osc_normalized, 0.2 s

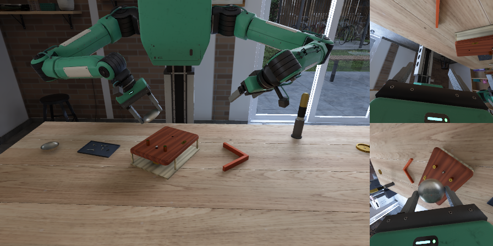R 508 -67 200, -6 53 -84, 18 -83 -53, 69. L 458 270 253, -65 -37 -67, 48 -88 1, 95. Base. Camera 1284 92 537, -90 -4 -43, -4 100 -1

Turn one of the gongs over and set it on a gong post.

[-0.001, -0.015, -0.084, -0.171, -0.028, 0.018, -0.08, -0.028, 0.185, -0.056, 0.009, -0.083, -0.206, -0.67, 0.000, 0.000, 0.000]
